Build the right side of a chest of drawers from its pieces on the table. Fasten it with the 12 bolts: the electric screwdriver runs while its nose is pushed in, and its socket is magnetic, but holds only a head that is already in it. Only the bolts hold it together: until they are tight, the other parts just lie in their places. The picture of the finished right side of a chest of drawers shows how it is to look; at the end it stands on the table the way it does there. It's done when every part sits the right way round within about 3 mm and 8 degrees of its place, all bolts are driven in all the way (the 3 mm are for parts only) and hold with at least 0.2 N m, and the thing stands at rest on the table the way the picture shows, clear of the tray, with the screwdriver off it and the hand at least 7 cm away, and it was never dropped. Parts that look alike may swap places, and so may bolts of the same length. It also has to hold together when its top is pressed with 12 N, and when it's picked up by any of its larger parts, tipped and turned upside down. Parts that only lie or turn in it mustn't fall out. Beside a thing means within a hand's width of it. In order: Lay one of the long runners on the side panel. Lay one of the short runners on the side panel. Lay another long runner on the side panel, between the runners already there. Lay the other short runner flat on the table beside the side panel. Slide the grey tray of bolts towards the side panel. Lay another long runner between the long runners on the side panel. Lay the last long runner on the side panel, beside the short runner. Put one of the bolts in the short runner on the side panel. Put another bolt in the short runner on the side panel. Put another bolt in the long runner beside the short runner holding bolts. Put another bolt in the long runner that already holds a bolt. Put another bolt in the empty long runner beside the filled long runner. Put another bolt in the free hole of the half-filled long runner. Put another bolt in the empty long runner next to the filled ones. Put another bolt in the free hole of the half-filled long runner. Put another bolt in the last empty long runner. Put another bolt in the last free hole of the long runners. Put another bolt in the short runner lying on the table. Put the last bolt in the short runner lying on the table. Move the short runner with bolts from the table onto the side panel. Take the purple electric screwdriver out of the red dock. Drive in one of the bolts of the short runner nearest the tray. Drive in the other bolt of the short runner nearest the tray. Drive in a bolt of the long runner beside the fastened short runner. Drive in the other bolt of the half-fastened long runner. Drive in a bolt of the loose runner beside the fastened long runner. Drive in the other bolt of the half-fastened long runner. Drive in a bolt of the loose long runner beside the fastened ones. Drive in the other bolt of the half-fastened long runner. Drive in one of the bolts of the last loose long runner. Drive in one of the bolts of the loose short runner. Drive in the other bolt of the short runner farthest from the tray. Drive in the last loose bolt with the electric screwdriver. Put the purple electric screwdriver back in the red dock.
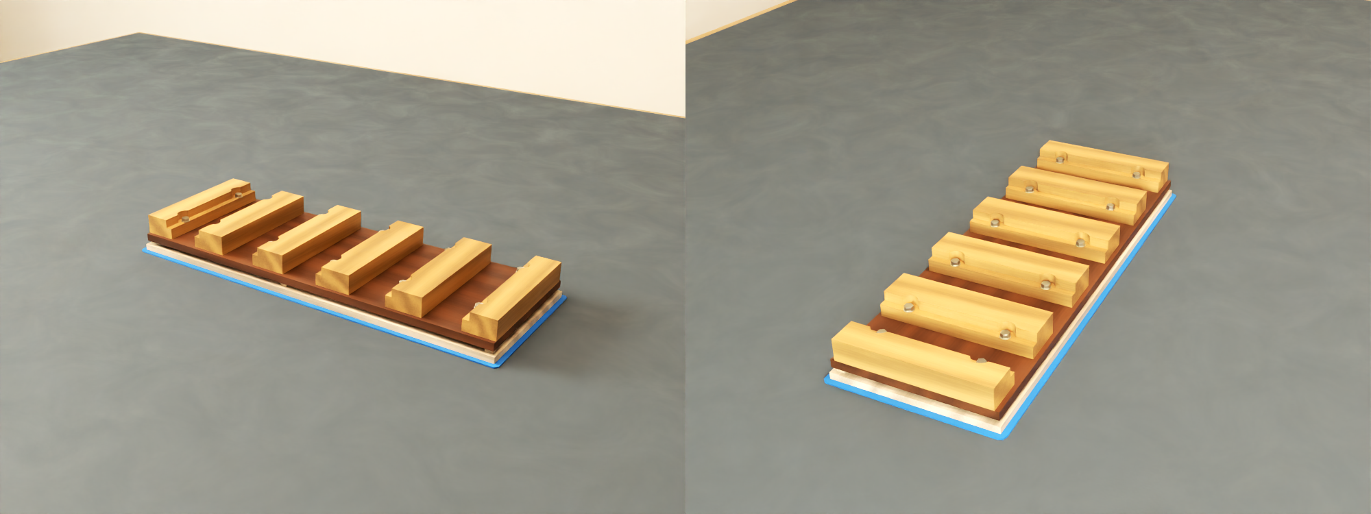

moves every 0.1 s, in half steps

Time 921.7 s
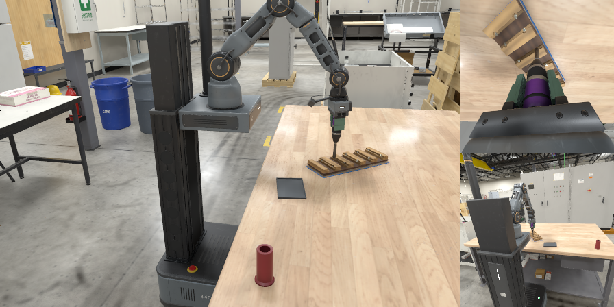C522 R603614589505600500498500600036e548500604

hold
hold
hold
R502496501
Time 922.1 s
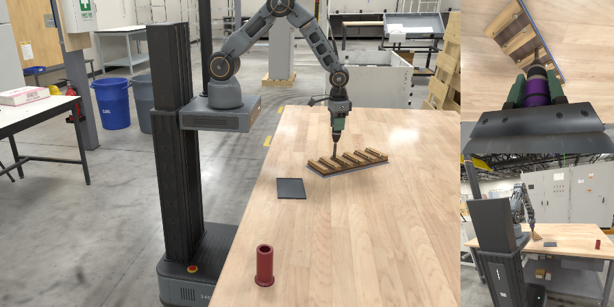C522 R603614589505600500498500600036e548500604

R501474498
R501462498
R501462498
R502478499
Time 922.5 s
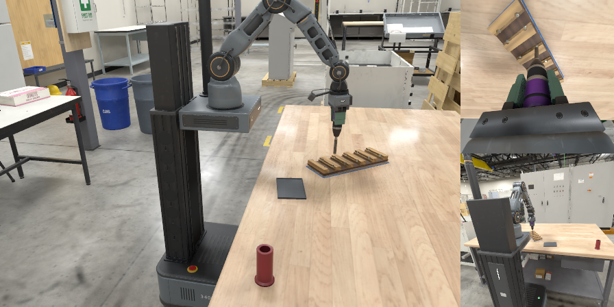C522 R603608589506600501498500600036e545497604

R507492492
R510498482
R515500471
R519500464
